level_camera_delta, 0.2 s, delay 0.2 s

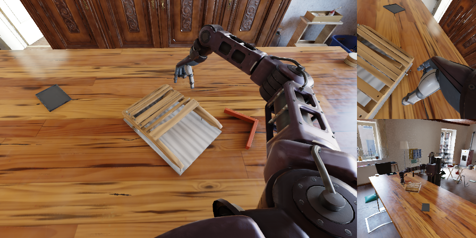R 19 420 496, -2 94 -33, -76 21 62, 53, tips 13 -5 105, 12 84 105, 5 36 62, -8 34 56, -18 32 50. Base. Head -24 53. Camera 501, 0 80 60, 100 0 0

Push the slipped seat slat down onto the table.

R499464481501517489499t500500500i500500500m500500501r500500501l500500501 B500500500
